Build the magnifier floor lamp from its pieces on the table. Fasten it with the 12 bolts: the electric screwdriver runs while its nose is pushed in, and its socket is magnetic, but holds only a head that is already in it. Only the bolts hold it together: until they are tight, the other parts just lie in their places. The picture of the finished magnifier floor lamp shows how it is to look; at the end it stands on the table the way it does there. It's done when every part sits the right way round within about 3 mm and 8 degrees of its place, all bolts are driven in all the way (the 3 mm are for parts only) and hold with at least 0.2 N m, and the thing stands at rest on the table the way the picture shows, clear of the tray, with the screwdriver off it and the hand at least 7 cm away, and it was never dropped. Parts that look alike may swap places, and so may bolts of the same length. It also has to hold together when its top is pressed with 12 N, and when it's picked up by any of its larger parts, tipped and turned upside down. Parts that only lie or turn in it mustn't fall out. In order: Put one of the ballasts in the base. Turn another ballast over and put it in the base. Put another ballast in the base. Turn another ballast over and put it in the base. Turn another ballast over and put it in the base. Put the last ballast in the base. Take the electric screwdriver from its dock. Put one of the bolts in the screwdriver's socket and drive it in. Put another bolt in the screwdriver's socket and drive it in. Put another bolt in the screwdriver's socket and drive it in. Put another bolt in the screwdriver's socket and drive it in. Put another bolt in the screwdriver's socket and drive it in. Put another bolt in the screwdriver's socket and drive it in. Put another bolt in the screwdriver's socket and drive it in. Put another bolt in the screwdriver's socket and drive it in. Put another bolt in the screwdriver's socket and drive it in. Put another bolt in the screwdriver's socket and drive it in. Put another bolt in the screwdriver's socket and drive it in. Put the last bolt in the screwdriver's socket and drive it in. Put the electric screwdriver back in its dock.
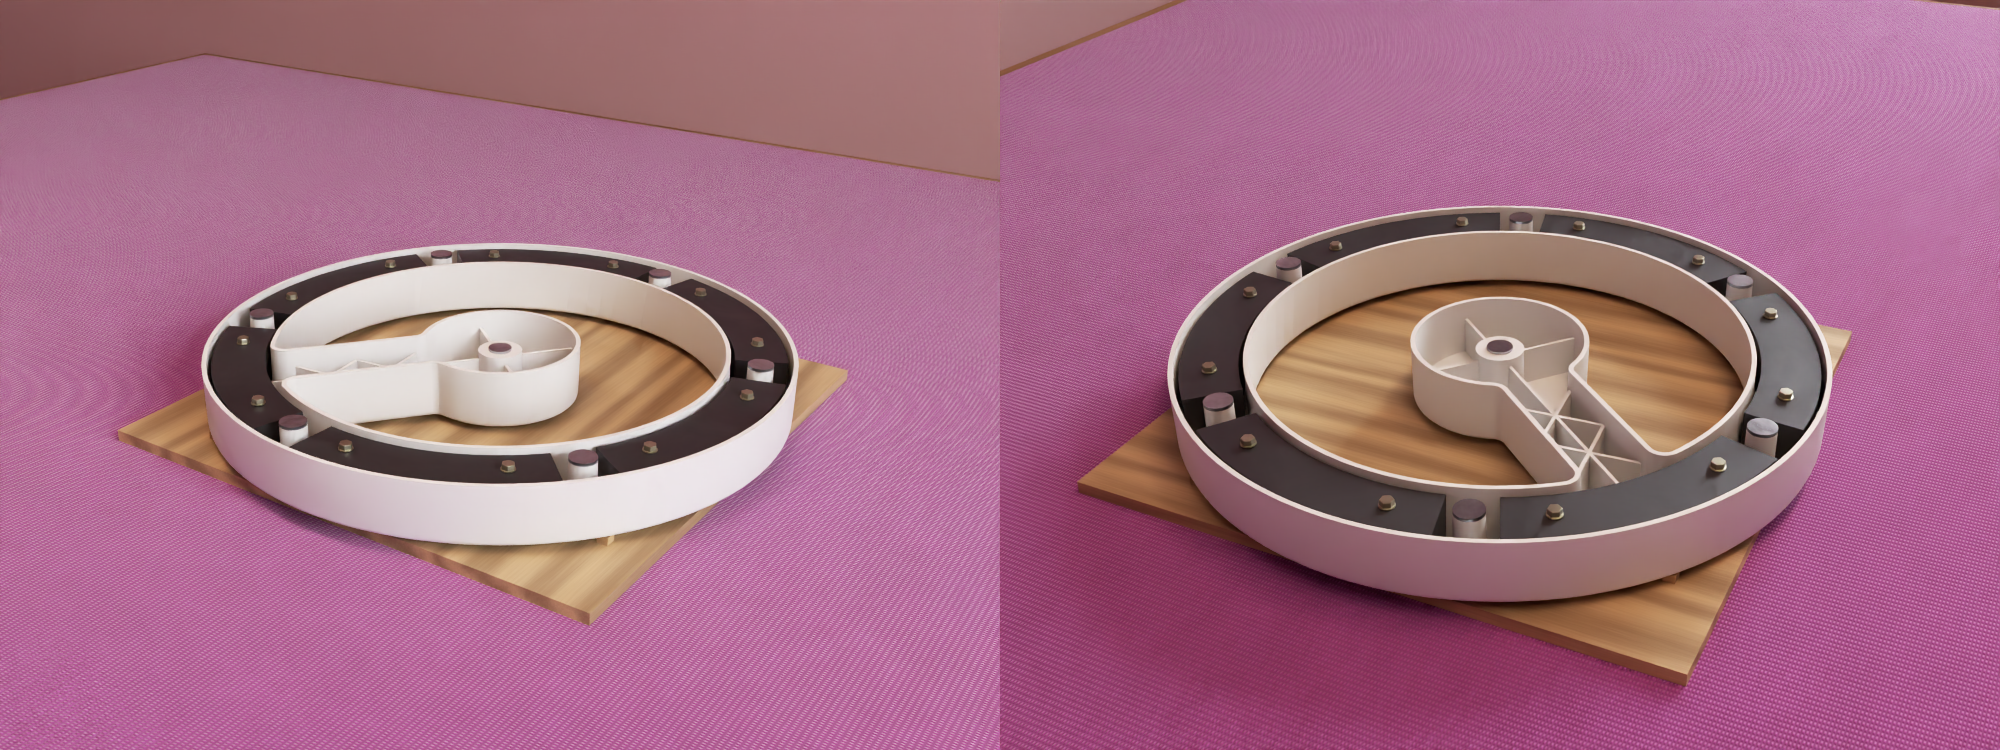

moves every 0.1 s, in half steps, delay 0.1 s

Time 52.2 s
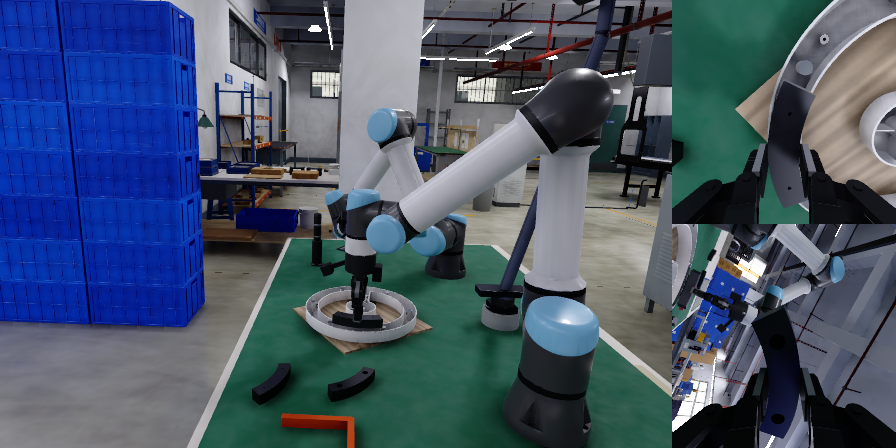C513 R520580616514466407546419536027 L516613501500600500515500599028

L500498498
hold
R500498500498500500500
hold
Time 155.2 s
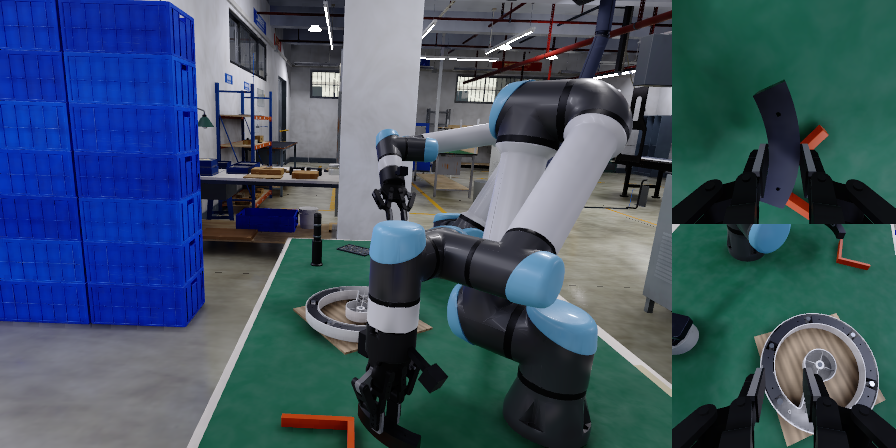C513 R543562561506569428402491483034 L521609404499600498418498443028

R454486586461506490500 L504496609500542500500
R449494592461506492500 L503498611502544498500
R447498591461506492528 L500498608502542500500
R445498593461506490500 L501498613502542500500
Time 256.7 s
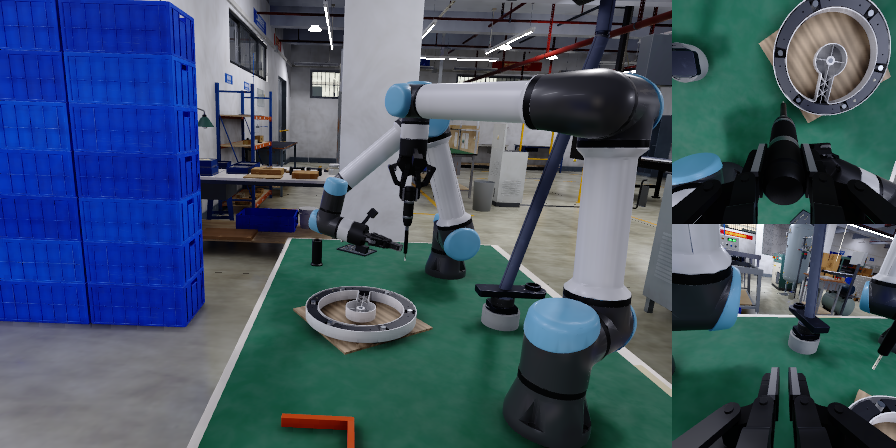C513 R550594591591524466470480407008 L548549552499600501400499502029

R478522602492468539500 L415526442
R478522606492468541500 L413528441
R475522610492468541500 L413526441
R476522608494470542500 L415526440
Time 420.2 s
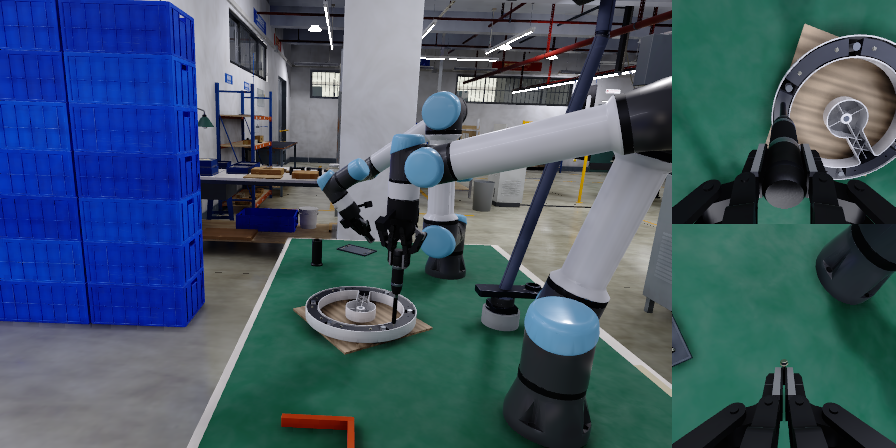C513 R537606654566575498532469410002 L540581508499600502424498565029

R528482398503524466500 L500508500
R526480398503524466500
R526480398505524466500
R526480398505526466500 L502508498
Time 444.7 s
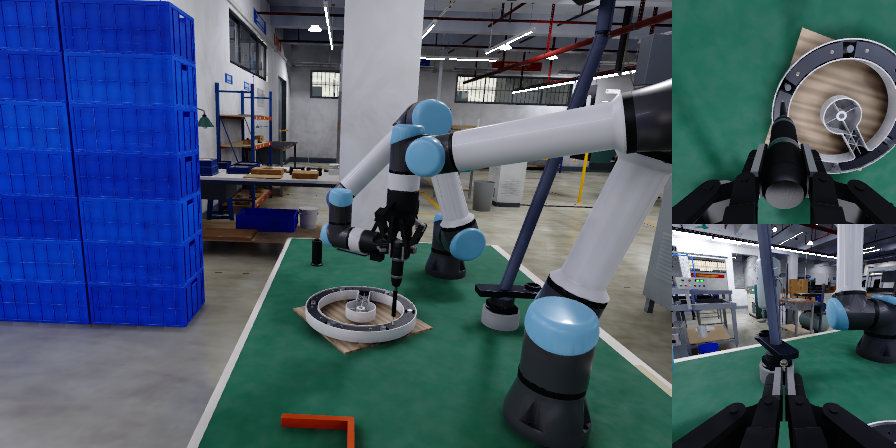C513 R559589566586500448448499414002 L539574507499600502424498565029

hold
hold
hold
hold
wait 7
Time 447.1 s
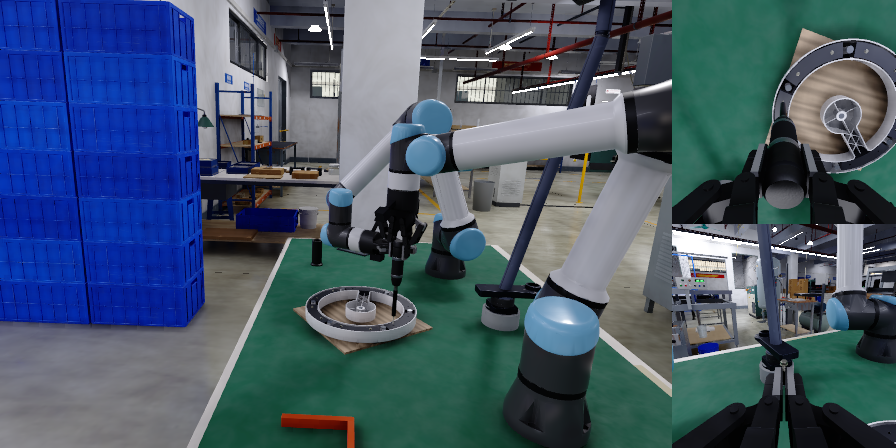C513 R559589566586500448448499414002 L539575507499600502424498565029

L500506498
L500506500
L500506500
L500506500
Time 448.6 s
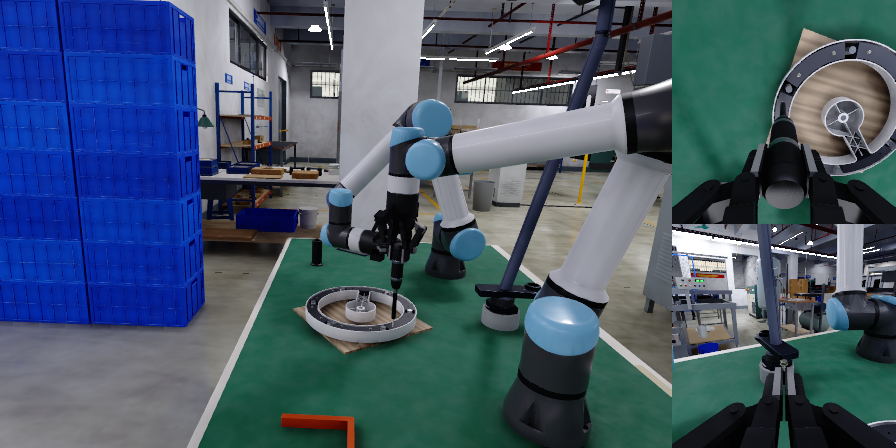C513 R559589566586500448448499414002 L539576507500600502424498565029

L500490500
L500484500
hold
hold
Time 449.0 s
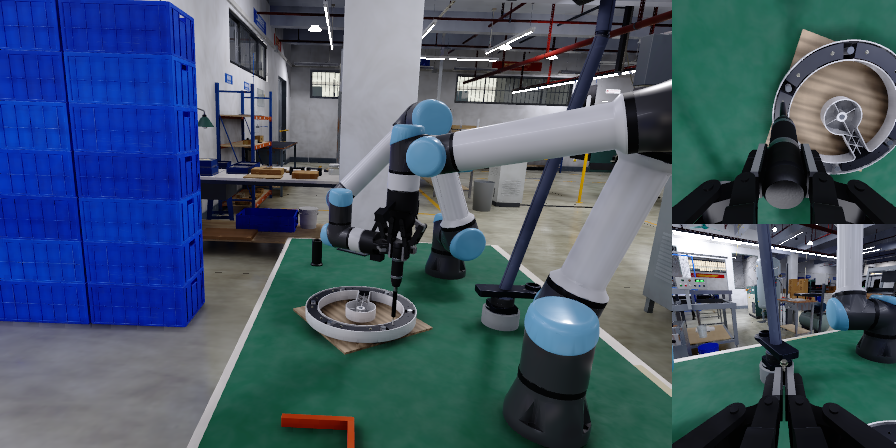C513 R559589566586500448448499414002 L539574507499600502424498565029

L500498500
hold
hold
hold
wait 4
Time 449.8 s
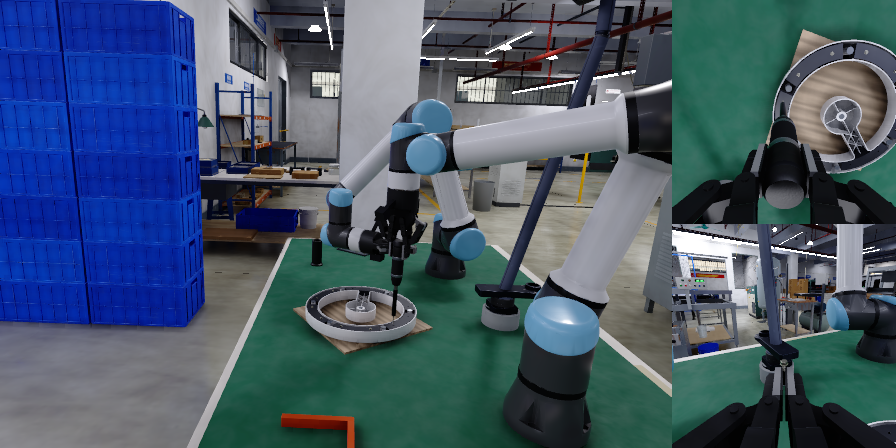C513 R559589566586500448448499414002 L539574507499600502424498565029

hold
hold
hold
hold
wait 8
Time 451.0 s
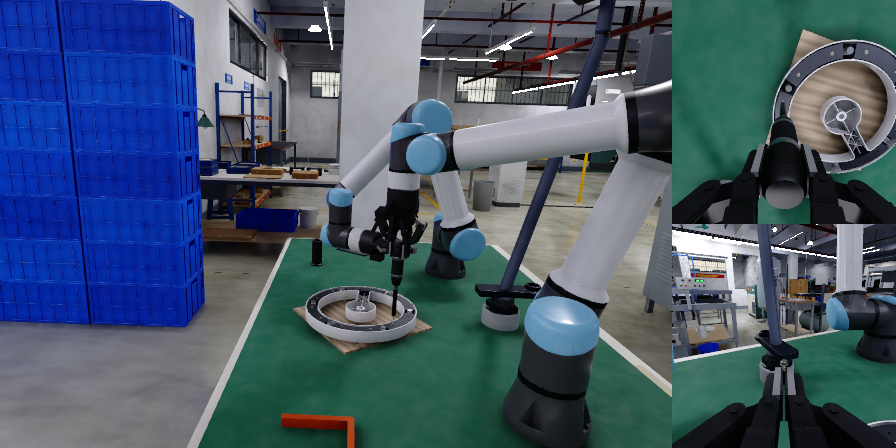C513 R559589566586500448448499414002 L539574507499600502424498565029

L500500502
L502502502
L502504500
L502504500
L500506500
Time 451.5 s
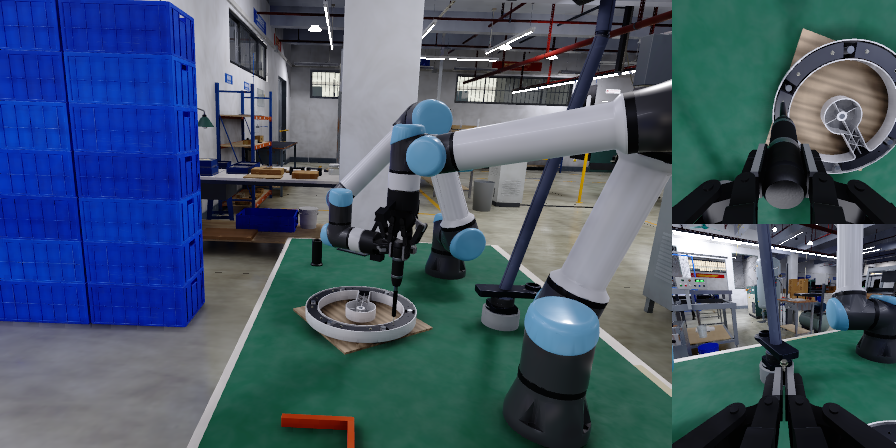C513 R559589566586500448448499414002 L539575507499600502424498565029

L500506502
L500506500
L500506500
L500504500
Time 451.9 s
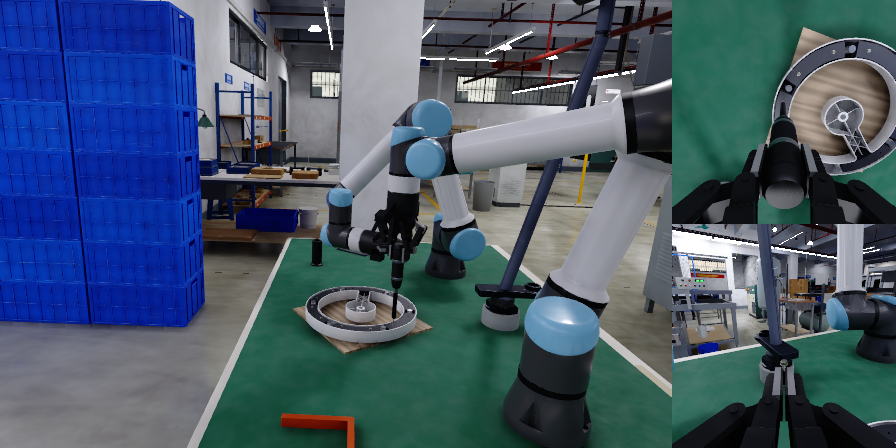C513 R559589566586500448448499414002 L539576507499600502424498565029

L500506500
hold
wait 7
L500500500
L500494500
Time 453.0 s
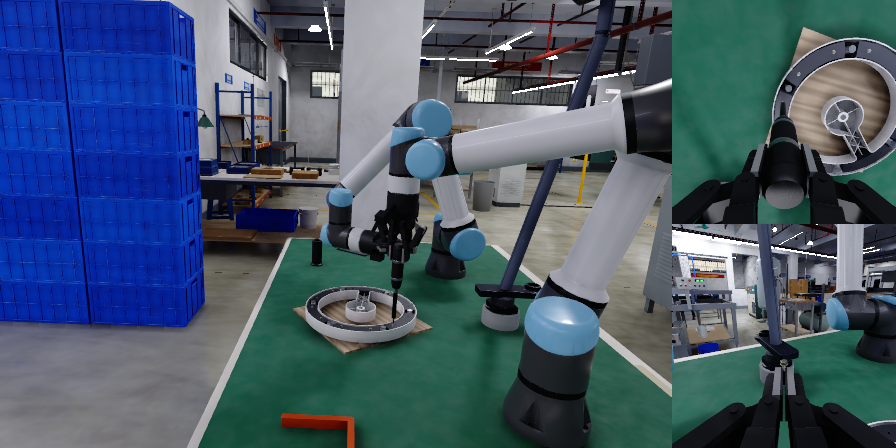C513 R559589566586500448448499414002 L539576507499600502424498565029

L500490500
L500484500
L500486500
hold
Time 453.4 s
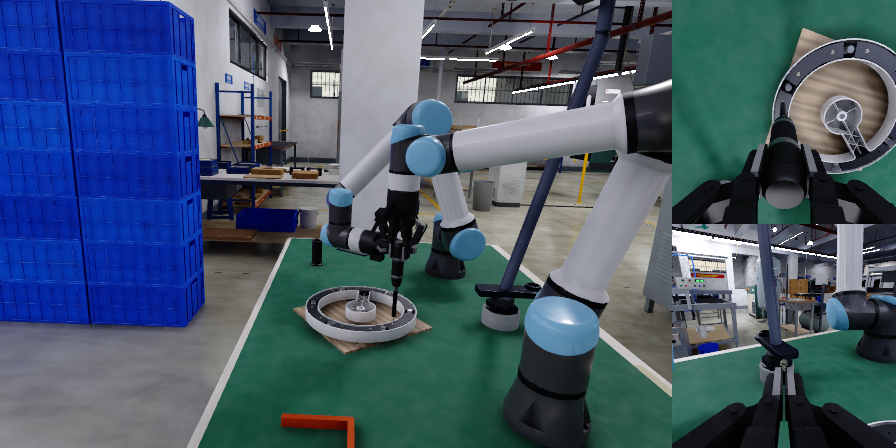C513 R559589566586500448448499414002 L539574507499600502424498565029

L500498500
hold
hold
hold
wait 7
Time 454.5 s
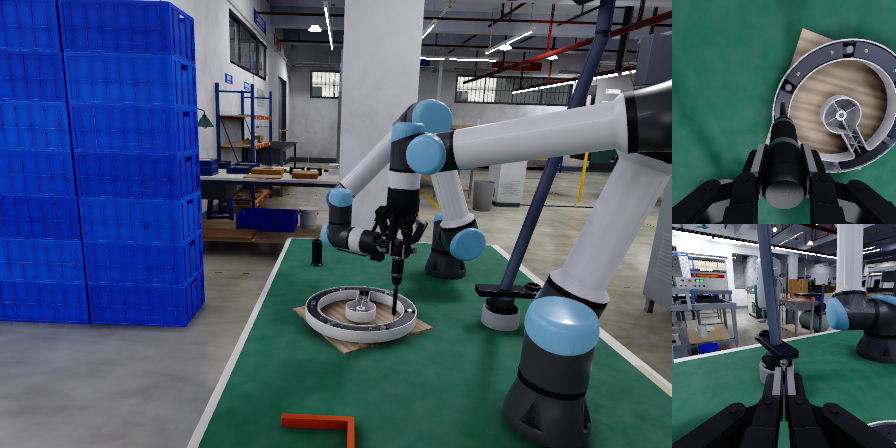C513 R559589566586500448448499414002 L539574507499600502424498565029

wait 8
L500500500
L500502500
L500504500
L498506500
L498506500
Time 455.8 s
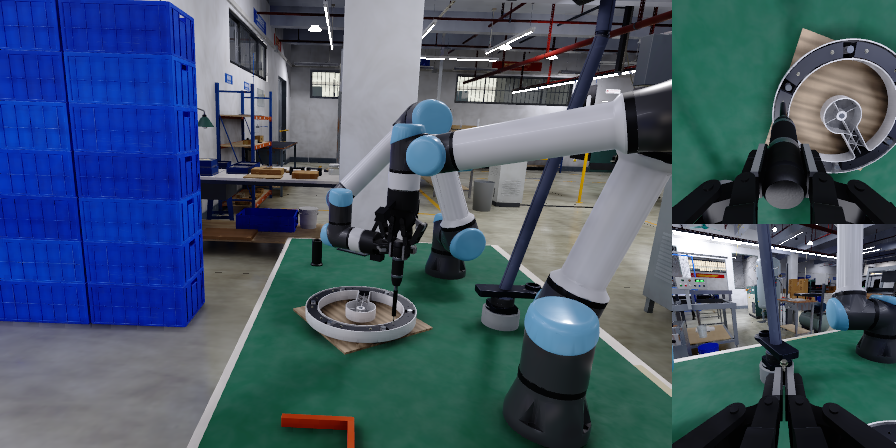C513 R559589566586500448448499414002 L539575507499600502424498565029

L500506500
L500506500
L500506500
L500506500
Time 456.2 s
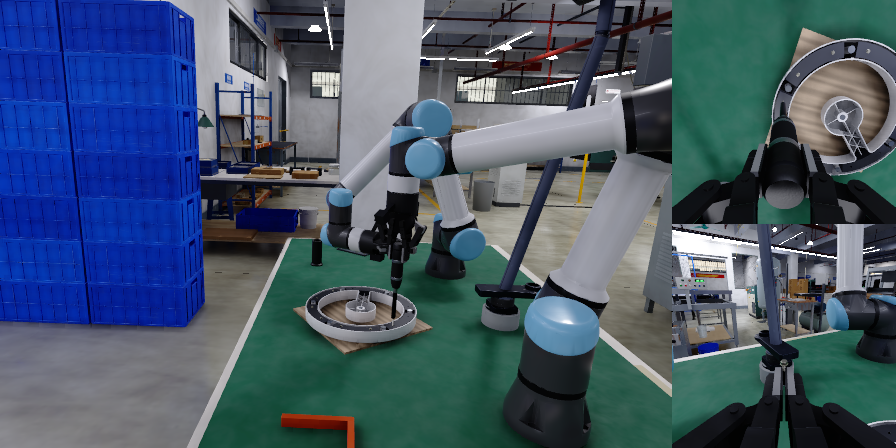C513 R559589566586500448448499414002 L539576507499600502424498565029

hold
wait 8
L500502500
L500496500
L500492500
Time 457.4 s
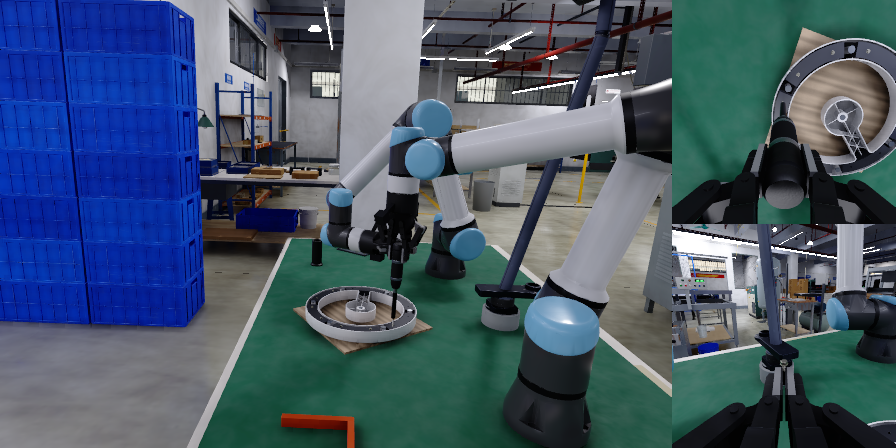C513 R559589566586500448448499414002 L539576507499600502424498565029

L500486500
L500486500
hold
hold
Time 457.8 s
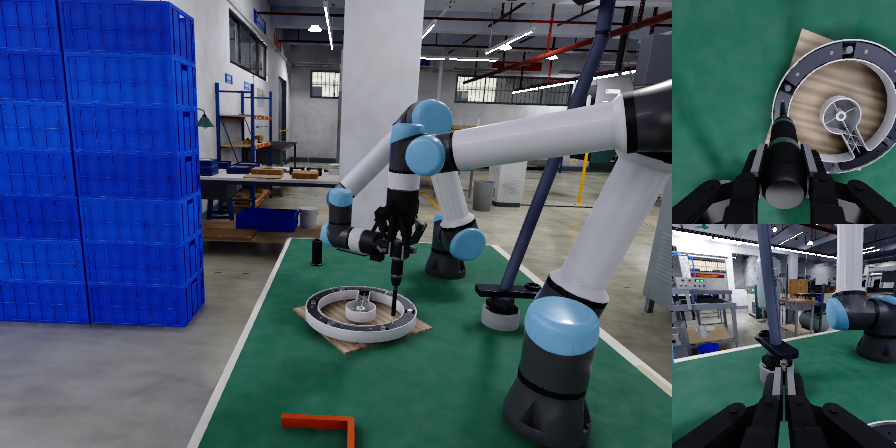C513 R559589566586500448448499414002 L539574507499600502424498565029

L500498500
hold
hold
hold
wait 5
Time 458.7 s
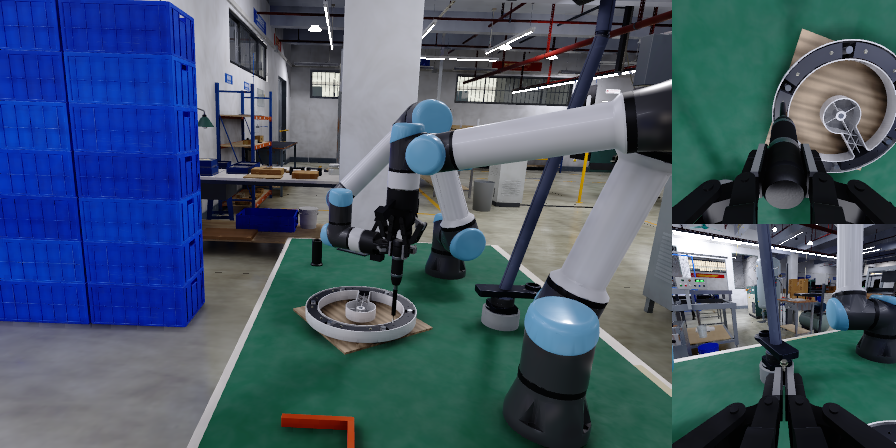C513 R559589566586500448448499414002 L539574507499600502424498565029

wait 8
L500500500
hold
L500502498
L502504498
L502506498
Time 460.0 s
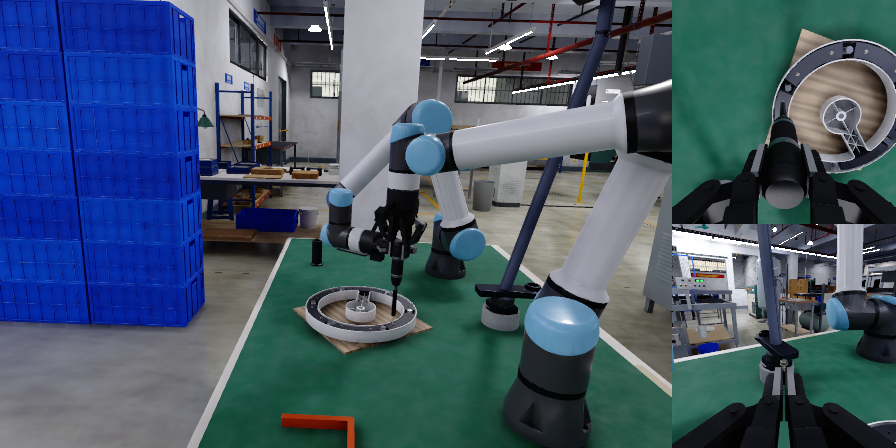C513 R559589566586500448448499414002 L539575507499600502424498565029

L500508500
L500508500
L500506500
L500504500
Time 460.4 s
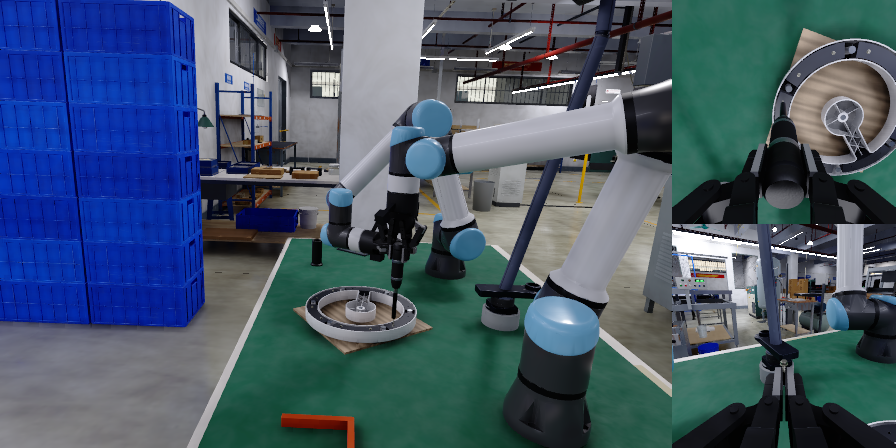C513 R559589566586500448448499414002 L539576507499600502424498565029

L500506500
hold
hold
hold
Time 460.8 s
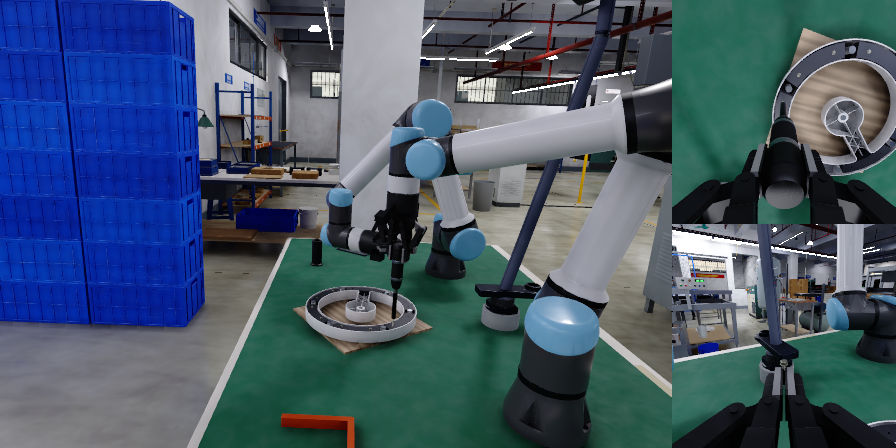C513 R559589566586500448448499414002 L539576507499600502424498565029

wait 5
L500502500
L500496500
L500492500
L500486500
L500486500
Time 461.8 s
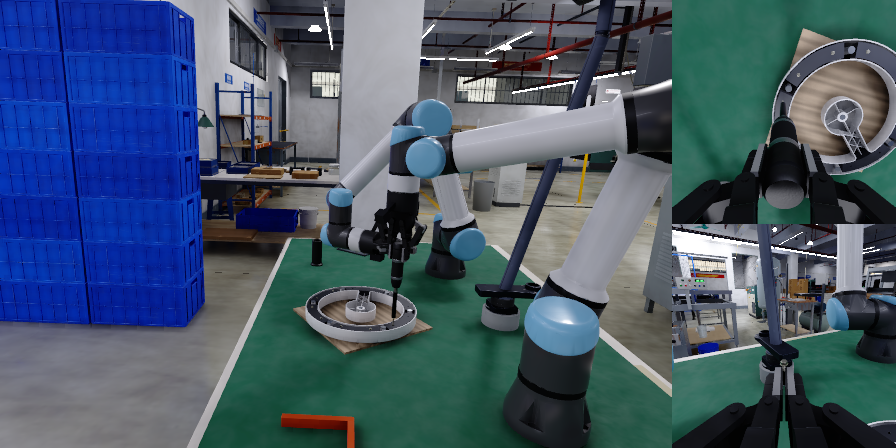C513 R559589566586500448448499414002 L539575507499600502424498565029

hold
hold
L500498500
hold
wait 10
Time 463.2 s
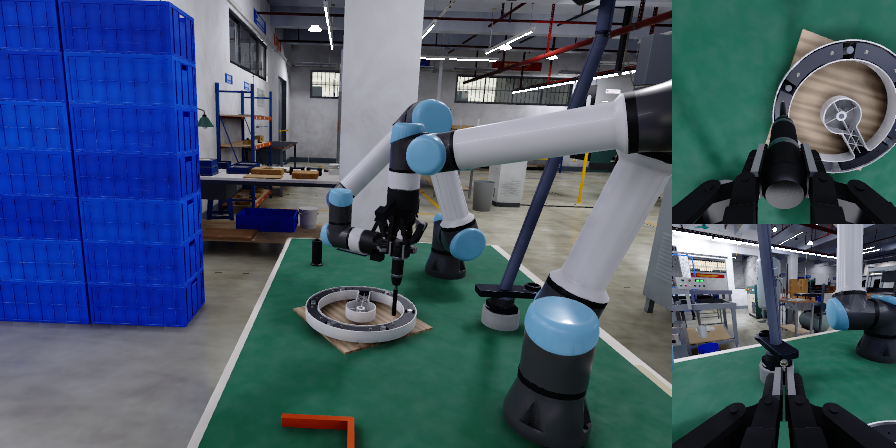C513 R559589566586500448448499414002 L539574507499600502424498565029

hold
hold
hold
hold
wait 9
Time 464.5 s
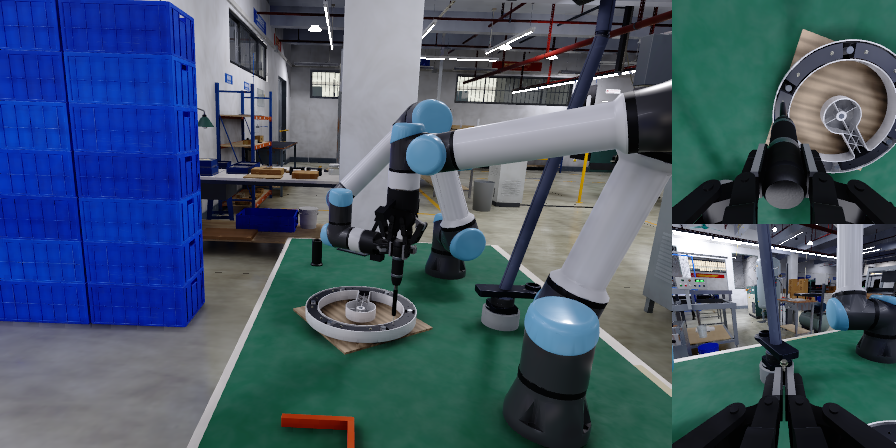C513 R559589566586500448448499414002 L539574507499600502424498565029

hold
hold
hold
hold
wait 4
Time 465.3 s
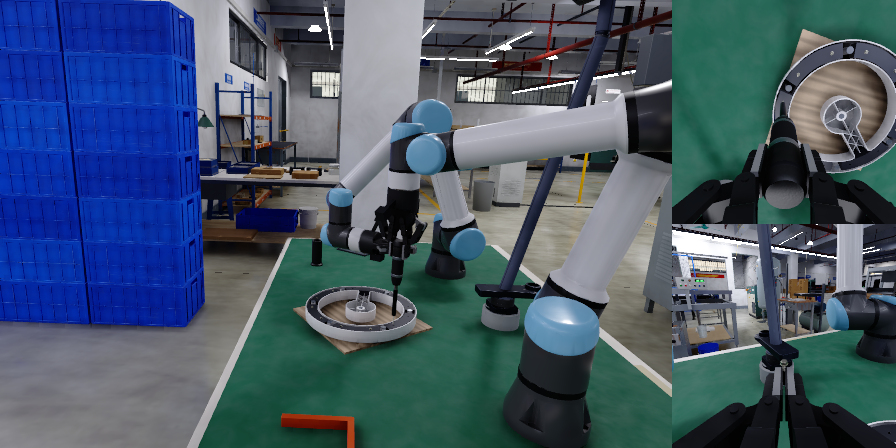C513 R559589566586500448448499414002 L539574507499600502424498565029

hold
hold
hold
hold
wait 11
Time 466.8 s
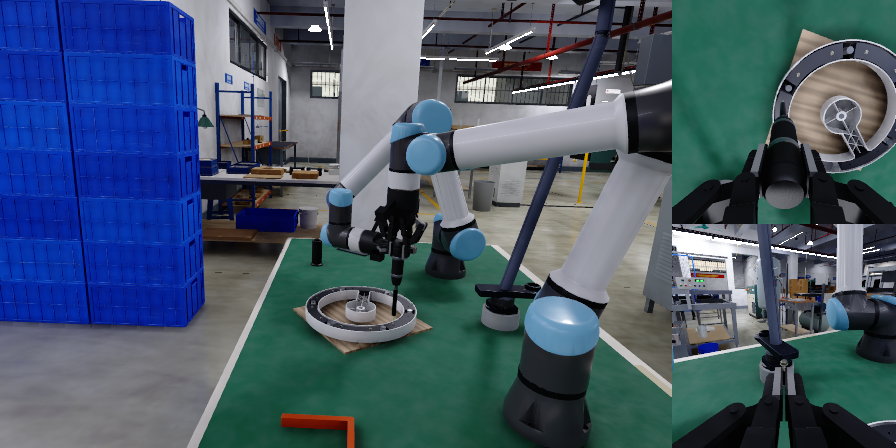C513 R559589566586500448448499414002 L539574507499600502424498565029

hold
hold
hold
hold
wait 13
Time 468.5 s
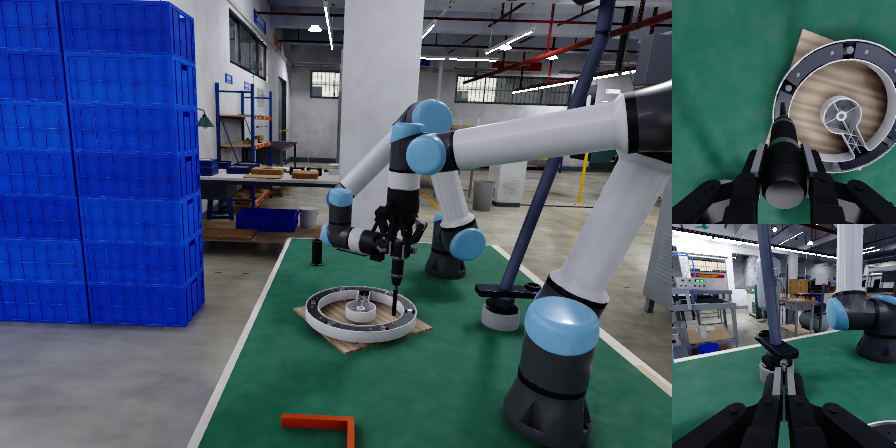C513 R559589566586500448448499414002 L539574507499600502424498565029

hold
hold
hold
hold
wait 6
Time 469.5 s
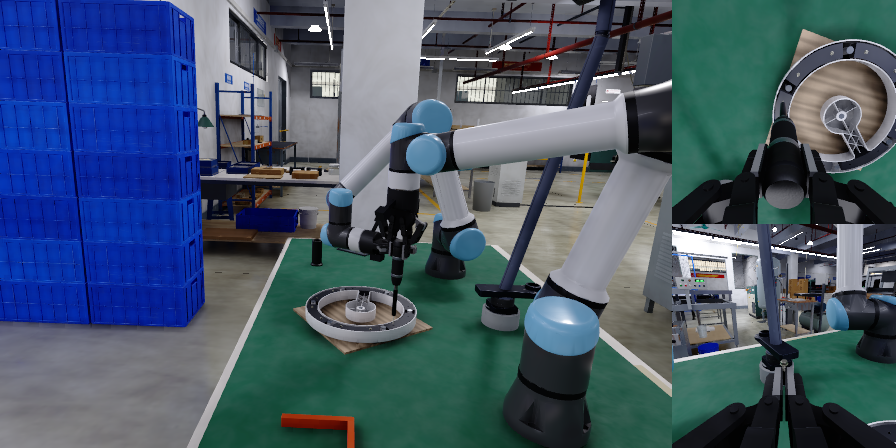C513 R559589566586500448448499414002 L539574507499600502424498565029

hold
hold
hold
hold
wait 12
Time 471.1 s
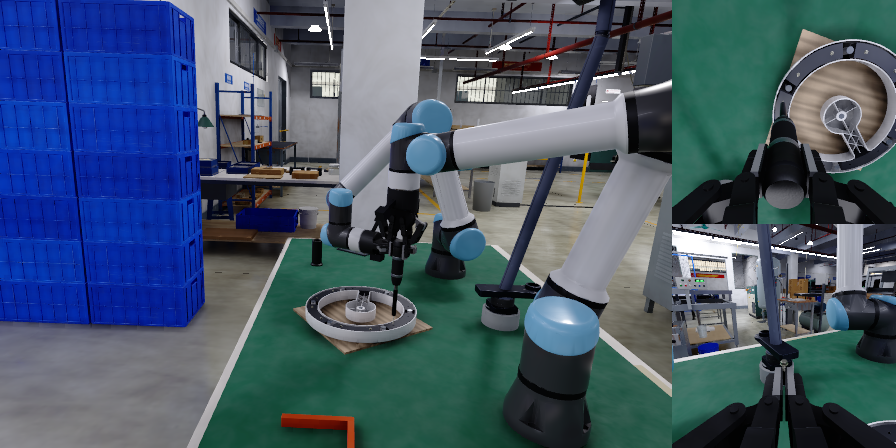C513 R559589566586500448448499414002 L539574507499600502424498565029

hold
hold
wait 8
L502500500
L502502502
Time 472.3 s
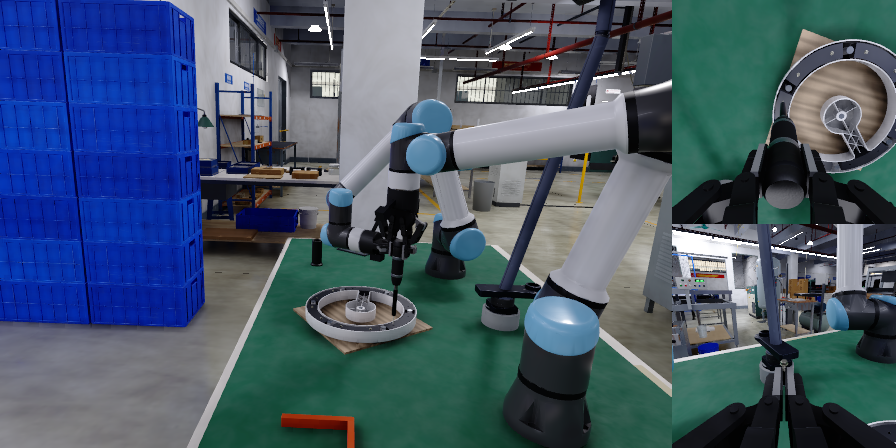C513 R559589566586500448448499414002 L539574507499600502424498565029

L502504504
L502504504
L502506502
L502506500
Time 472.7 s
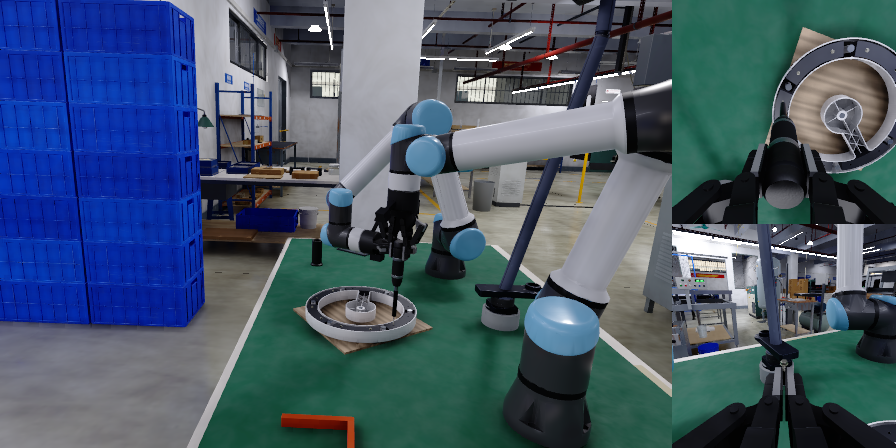C513 R559589566586500448448499414002 L540575508499600502424498565029

L500506500
L500506500
L500506500
hold
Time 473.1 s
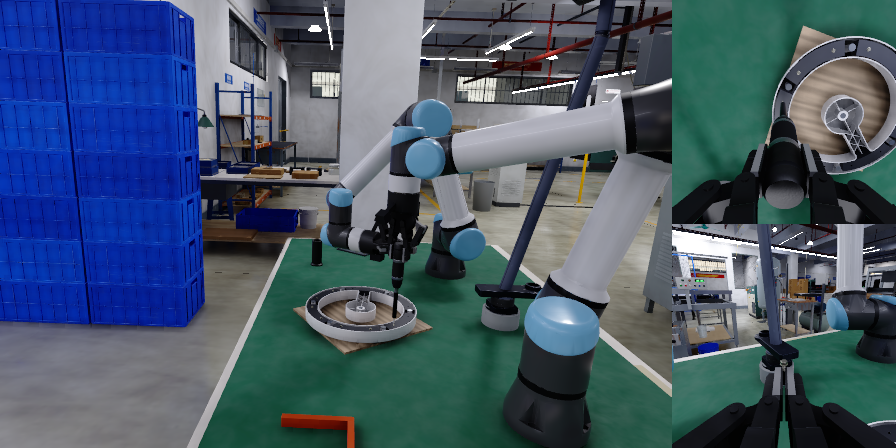C513 R559589566586500448448499414002 L540576508499600502424498565029

L500506500
hold
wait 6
L500500500
L500494500
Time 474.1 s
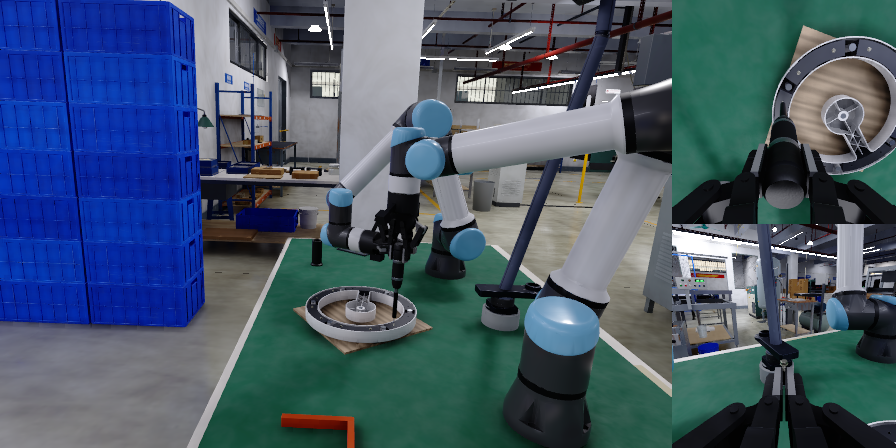C513 R559589566586500448448499414002 L540576508499600502424498565029

L500490500
L500486500
L500486500
hold
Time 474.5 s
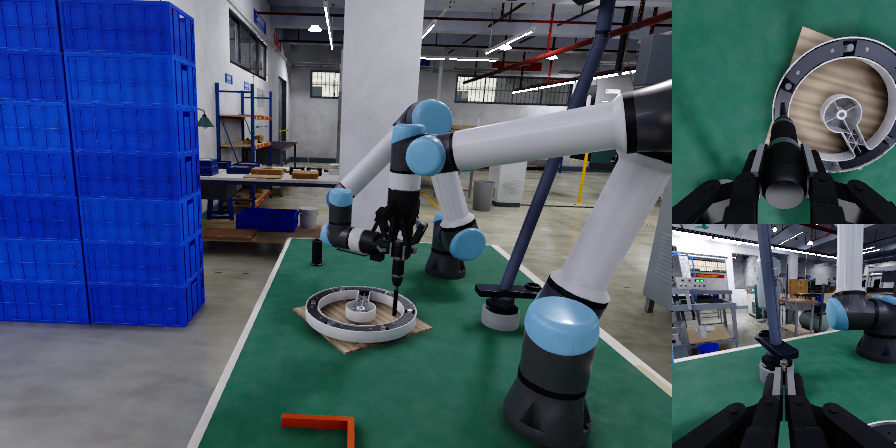C513 R559589566586500448448499414002 L540574508499600502424498565029

hold
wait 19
L500500500
L500502500
L500504500
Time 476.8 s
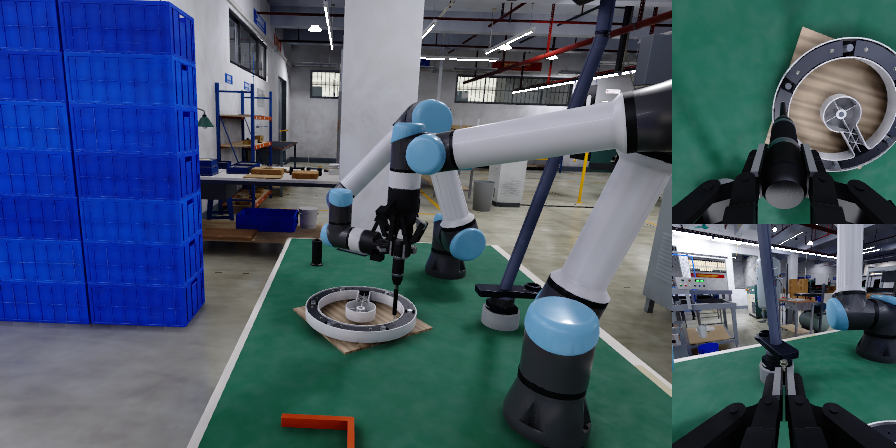C513 R559589566586500448448499414002 L540574508499600502424498565029

L500504500
L500506498
L500508498
L500508500
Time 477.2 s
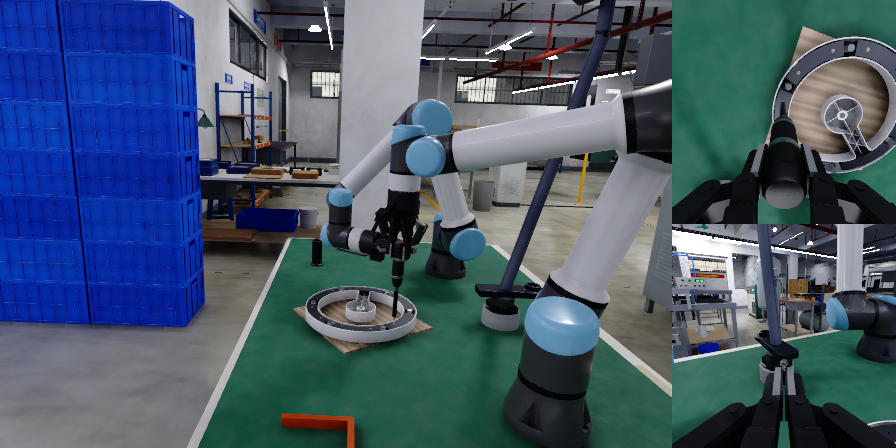C513 R559589566586500448448499414002 L540576507499600502424498565029

L500506500
L500506500
hold
L500506500
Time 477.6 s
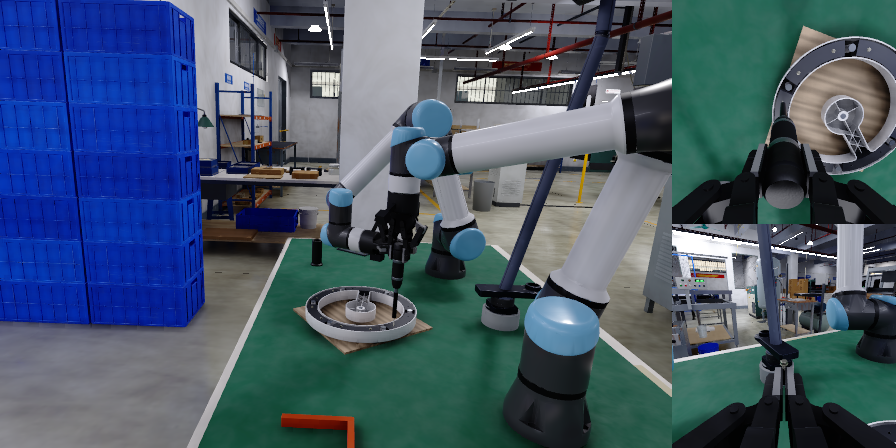C513 R559589566586500448448499414002 L540576507499600502424498565029

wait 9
L500504500
L500500500
L502498500
L502496500
L500496500
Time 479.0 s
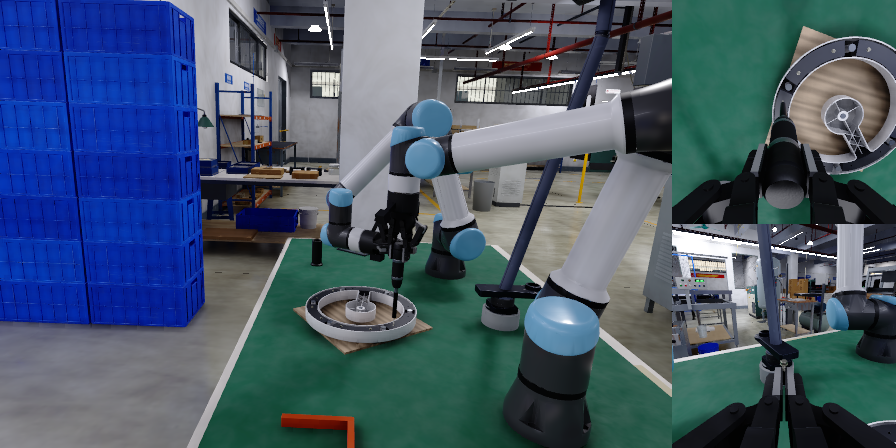C513 R559589566586500448448499414002 L540576508499600502424498565029

hold
hold
L500502502
L500504502
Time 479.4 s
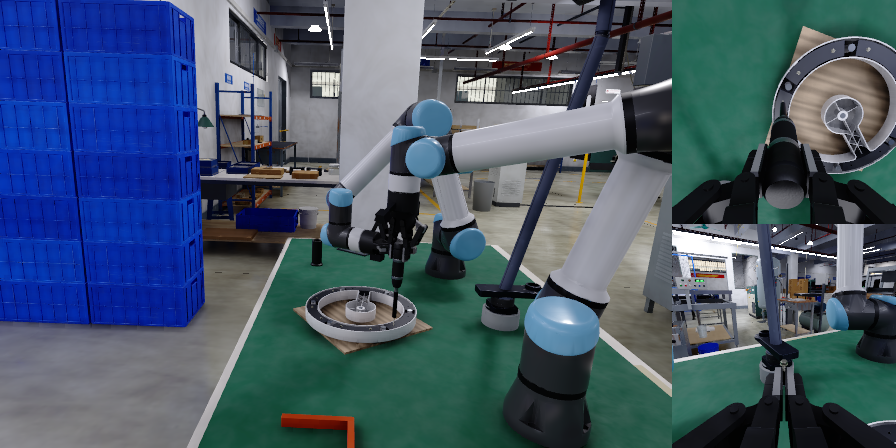C513 R559589566586500448448499414002 L540576508499600502424498565029

L500506500
hold
L500504500
hold
